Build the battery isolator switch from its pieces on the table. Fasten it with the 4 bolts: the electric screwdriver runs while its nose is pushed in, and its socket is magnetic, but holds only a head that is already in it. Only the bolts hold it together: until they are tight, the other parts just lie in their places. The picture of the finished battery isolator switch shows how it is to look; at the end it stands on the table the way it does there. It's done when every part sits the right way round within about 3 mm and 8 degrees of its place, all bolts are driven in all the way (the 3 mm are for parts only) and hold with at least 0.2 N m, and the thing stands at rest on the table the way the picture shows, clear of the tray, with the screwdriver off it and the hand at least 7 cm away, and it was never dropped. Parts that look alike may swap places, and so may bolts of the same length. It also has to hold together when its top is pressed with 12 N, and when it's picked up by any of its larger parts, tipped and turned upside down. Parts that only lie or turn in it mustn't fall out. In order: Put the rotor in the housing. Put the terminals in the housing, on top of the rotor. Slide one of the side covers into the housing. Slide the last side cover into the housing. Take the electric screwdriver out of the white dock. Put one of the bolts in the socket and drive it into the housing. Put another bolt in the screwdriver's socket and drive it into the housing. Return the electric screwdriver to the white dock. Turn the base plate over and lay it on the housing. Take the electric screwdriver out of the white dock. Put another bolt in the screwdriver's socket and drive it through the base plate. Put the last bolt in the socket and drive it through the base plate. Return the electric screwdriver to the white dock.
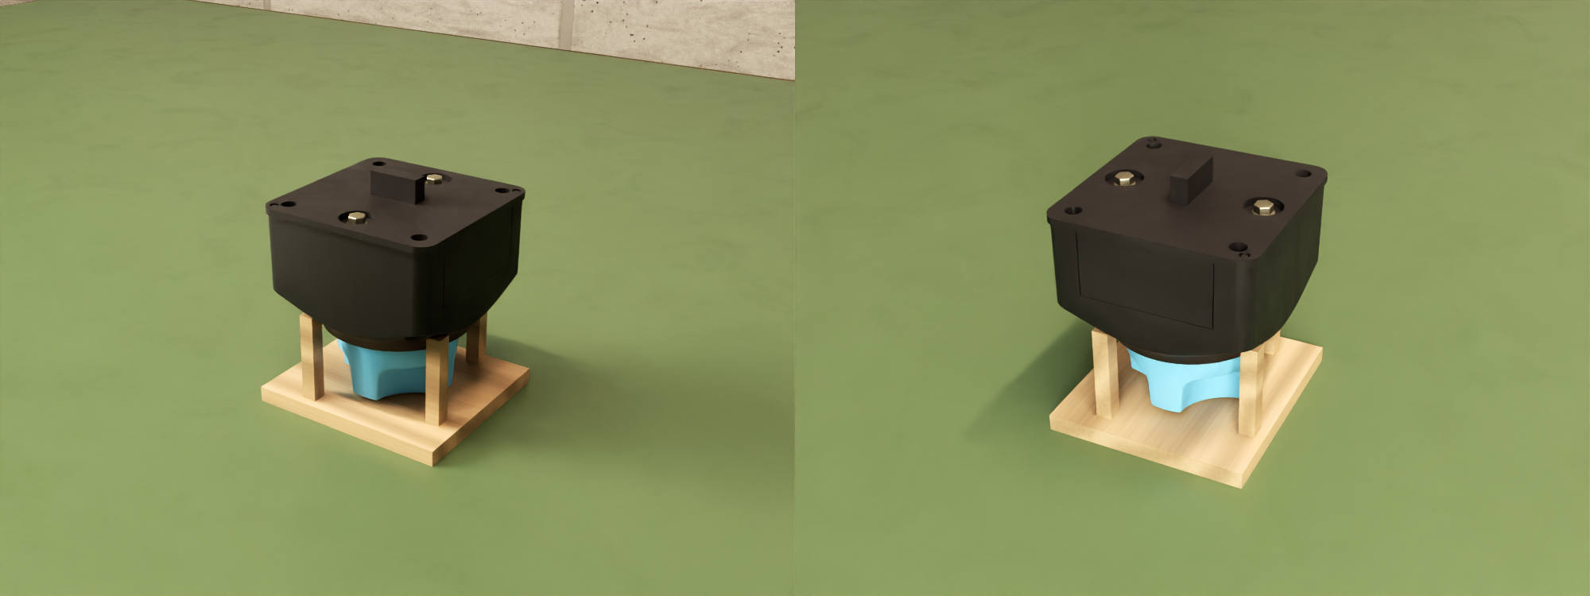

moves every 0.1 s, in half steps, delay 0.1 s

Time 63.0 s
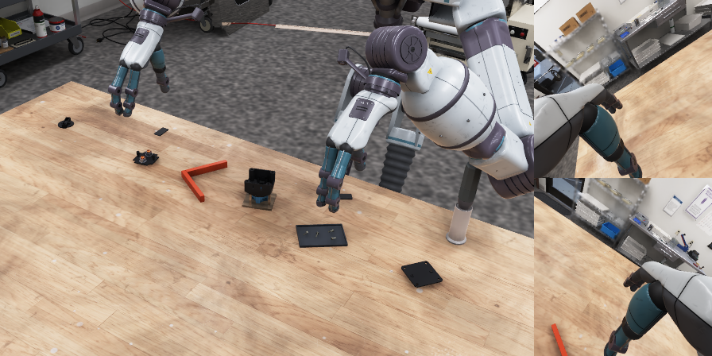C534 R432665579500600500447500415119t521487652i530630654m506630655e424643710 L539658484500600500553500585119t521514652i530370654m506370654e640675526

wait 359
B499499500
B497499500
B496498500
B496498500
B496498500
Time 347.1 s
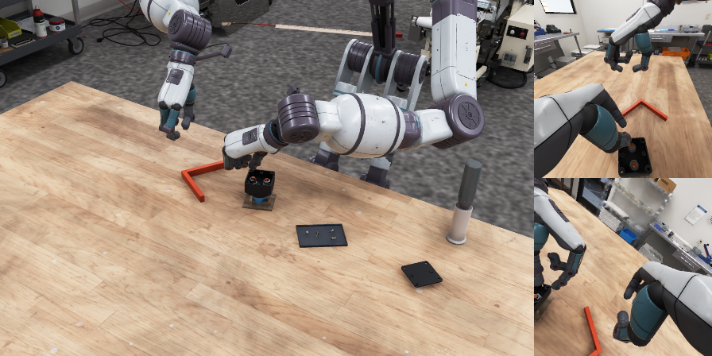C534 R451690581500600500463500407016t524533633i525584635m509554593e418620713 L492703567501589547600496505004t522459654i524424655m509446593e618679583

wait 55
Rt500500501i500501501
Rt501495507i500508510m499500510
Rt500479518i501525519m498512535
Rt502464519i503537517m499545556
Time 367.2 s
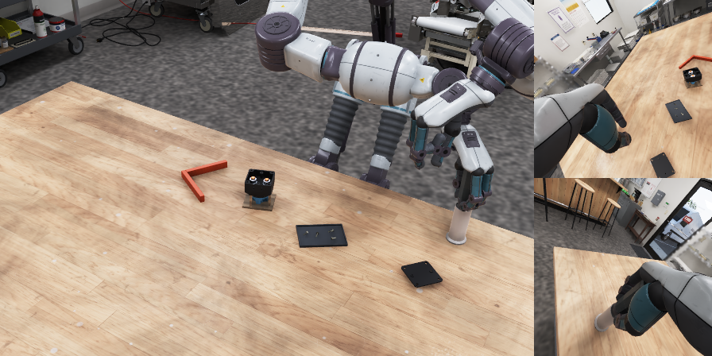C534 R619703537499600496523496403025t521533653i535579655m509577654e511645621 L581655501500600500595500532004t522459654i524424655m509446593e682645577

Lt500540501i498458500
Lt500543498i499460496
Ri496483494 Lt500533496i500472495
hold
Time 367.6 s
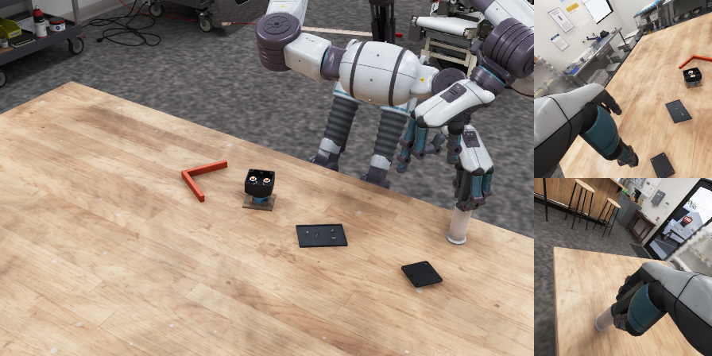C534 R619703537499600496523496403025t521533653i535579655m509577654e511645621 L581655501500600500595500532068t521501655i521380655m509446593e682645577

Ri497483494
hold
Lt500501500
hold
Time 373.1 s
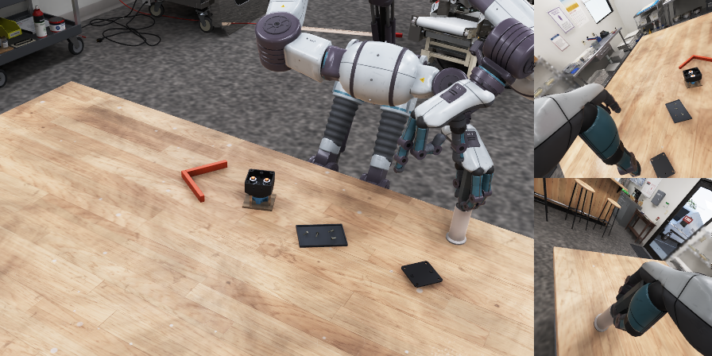C534 R619703537499600496523496403026t522533653i534579655m509577655e511645621 L581655501500600500595500532072t521505653i521381655m509446593e682645577

R502446502 Lt500489500i500510500
R502436502e496468490 Lt500489500i500510498
R502430500 Lt500490499i500511493
R500428498 Lt501490493i502511487
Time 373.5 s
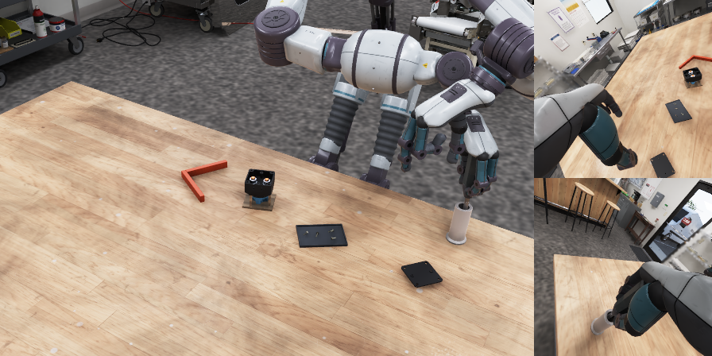C534 R619692537499600496523496403026t522533653i535579655m510577655e511641620 L581655501500600500595500532051t521492653i522395654m509446593e682645577

R496430500500502500500e494462490 Lt502489485i503510483
R484436506 Lt503490482i503509488
R468448515500504500500 Lt502494487i502509494
R447464525500508500500e446468507 Lt500493493i501509498
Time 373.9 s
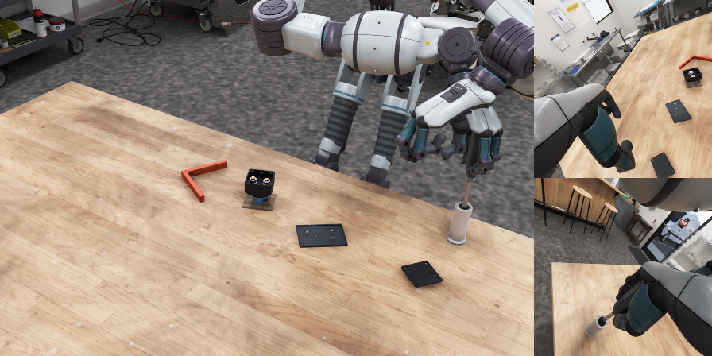C534 R617679537499600495522496403026t522533653i535579655m510577655e509634618 L582655501500600500595500532030t524478637i525409636m509446593e682645577

R429476534502512500500e426452512 Lt500492498i501510500
R411486540502514500500e414462520 Lt500490499i501510500
R403494544502514500500 L498504502i500505500
R403500544502514500500e415502536 L498512502500496500500t500493500i501505500
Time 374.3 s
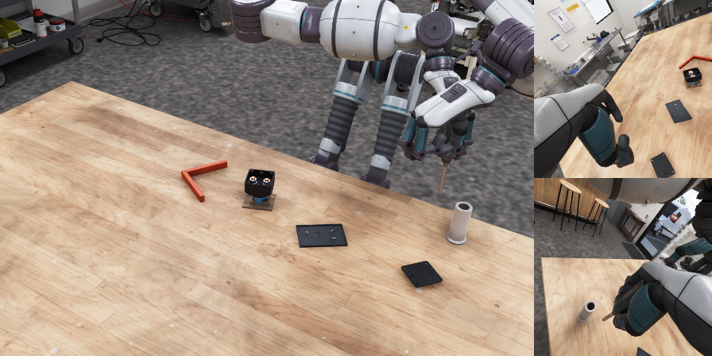C534 R602674545499600495514495401026t522533653i535579655m510577655e495627621 L581656501500600500595500532015t524469633i526421636m509446593e682644577

R405498542502514500500 L498526506500490500500t500493500i501504500
R405498542502514500500e419500542 L500550512500484500500t500492500
R401498544502514500500 L500572520500478500500t500502499i500503499m500500499
R399498546504516500500e419498552 L501592524500472500500t500499498i500505498m500500497
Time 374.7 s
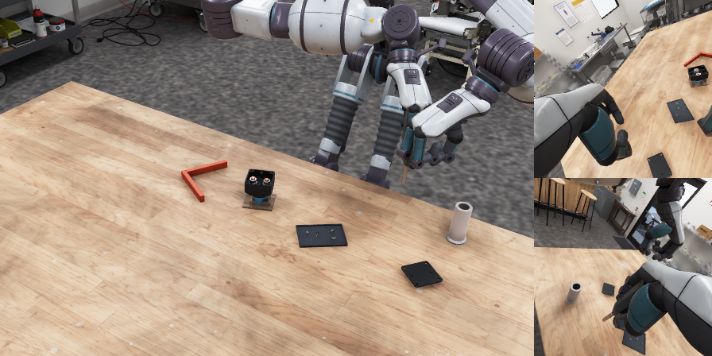C534 R582674553500600495504495400025t522533653i535579655m510577655e477628629 L581663502500600500592500539004t524460633i527425636m509446593e684647580

R397498548504516500500 L499598528498468500500t500496497i501508496m500501496
R397496546502516500500 L491594530498464500500t501493497i502508496m500500496
R397498544502514502500e429518566 L477582535500458500500t501493498i501505498m500500496
R397496544502514502500 L459570541500452502500t500500502i499493503m500500503
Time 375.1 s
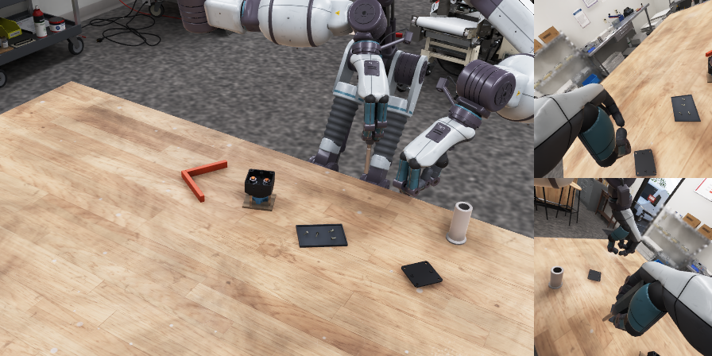C534 R561674563500600496493496400025t522533653i535579655m510577655e461629641 L580682508500600500580500560000t525457630i528434631m509446589e691652587

R395498544502516500500e432502571 L445564549500446502500t499502503m500499505
R395500542502516500500 L435560555500440500500m500499505
R397500540502516500500 L427554558500434500500
R403500542502514500500e442494575 L423552560498434500500
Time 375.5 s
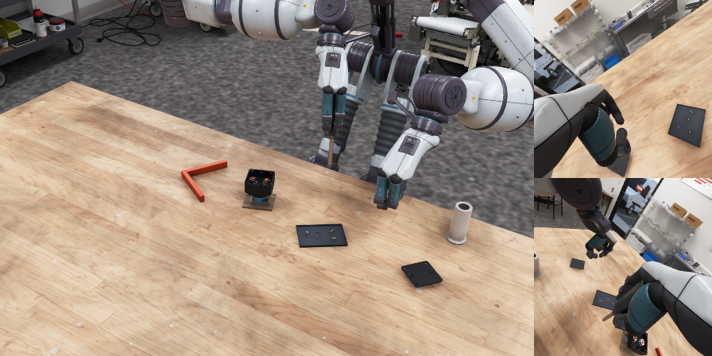C534 R543674571500600496483496401025t522533653i535579655m510577655e446631656 L571694517498600501555500584001t524457633i527426635m509446592e686663591

R405500542502514500500 L425548558498434500500
R403498540502516500500e448488577 L425546558498434500500
R399498540502520500500 L423546558500434500500
R397496538502524500500e458488579 L425546558500436500500e368568519
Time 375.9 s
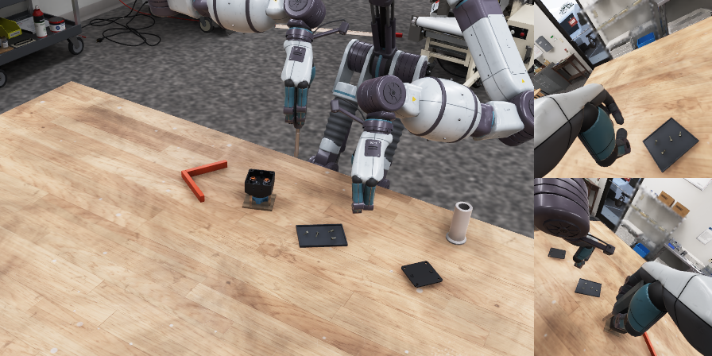C534 R520674580500600497471497404025t522533653i535579655m510577655e434630673 L554706530495600499505501600002t524458633i527426635m509445593e665682594

R397496536502526500500 L429542556500440498500
R395496532502528500500e466486575 L435544551500444498500
R393500530502528500500 L441548547500450498500
R391496530502528500500e474486573 L455546535500460498500
